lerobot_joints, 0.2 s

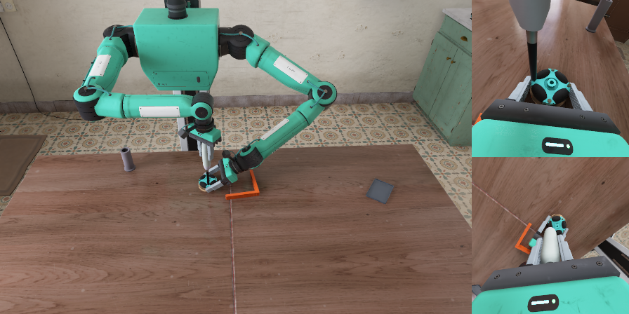R joints 84 2 -89 91 -96 91 -56, 499 125 186, 0 0 -100, -58 -82 0, 30. L joints 53 57 -93 109 -60 19 -73, 469 120 17, 14 -84 -52, -99 -16 0, 77. Torso joints 633. Base. Camera 1443 240 989, -76 -1 -65, 0 100 0
{"right_j1.pos": 83.8, "right_j2.pos": 2.2, "right_j3.pos": -88.7, "right_j4.pos": 91.1, "right_j5.pos": -96.4, "right_j6.pos": 91.3, "right_j7.pos": -56.0, "right_grip.pos": 27, "left_j1.pos": 52.8, "left_j2.pos": 56.8, "left_j3.pos": -93.4, "left_j4.pos": 109.1, "left_j5.pos": -59.7, "left_j6.pos": 19.2, "left_j7.pos": -73.1, "left_grip.pos": 70, "t1.pos": 633.4, "forward.pos": 0.0, "left.pos": 0.0, "turn_left.pos": 0.0}

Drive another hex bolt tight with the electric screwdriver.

{"right_j1.pos": 83.5, "right_j2.pos": 2.1, "right_j3.pos": -89.0, "right_j4.pos": 90.8, "right_j5.pos": -96.7, "right_j6.pos": 91.1, "right_j7.pos": -56.2, "right_grip.pos": 18, "left_j1.pos": 52.9, "left_j2.pos": 56.6, "left_j3.pos": -93.8, "left_j4.pos": 108.8, "left_j5.pos": -60.0, "left_j6.pos": 19.1, "left_j7.pos": -72.8, "left_grip.pos": 56, "t1.pos": 632.9, "forward.pos": 0.0, "left.pos": -0.1, "turn_left.pos": 0.0}
